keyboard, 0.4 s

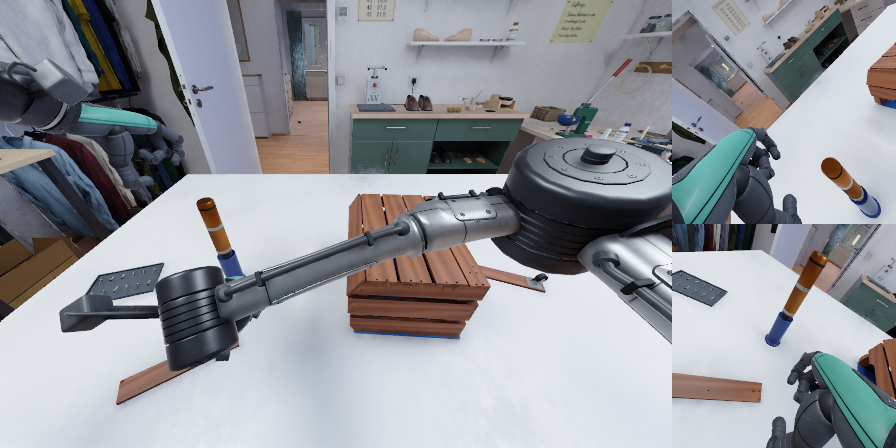R -174 363 198, -17 98 -5, -11 3 99, 28, tips 16 17 107, 16 77 108, 6 44 74, -10 40 66, -21 39 59. L -304 168 373, 4 98 17, -26 18 -95, 30, tips 16 -15 107, 16 -78 108, 7 -43 74, -10 -40 66, -21 -39 60. Base. Head 0 23. Camera 1215, 0 59 80, 100 0 0

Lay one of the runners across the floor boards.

R> a16 f18 w2 i1 q2 j1
